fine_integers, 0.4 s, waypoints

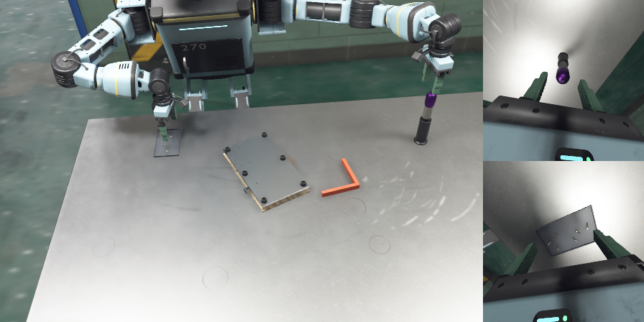R 340 -160 76, 0 -1 -100, 98 -19 0, 110. L 434 742 257, 0 -1 -100, -99 -17 0, 60. Base. Camera 1749 168 1287, -70 -4 -71, 2 100 -8
33999,-15953,7561,24145,19994,-13,11000,43381,74209,25700,23968,-20240,144,5990,0,0,0

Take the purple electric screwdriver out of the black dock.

34005,-16032,7567,24072,20128,-32,11000,43160,75208,25723,23930,-20353,82,5990,-5,-7,2
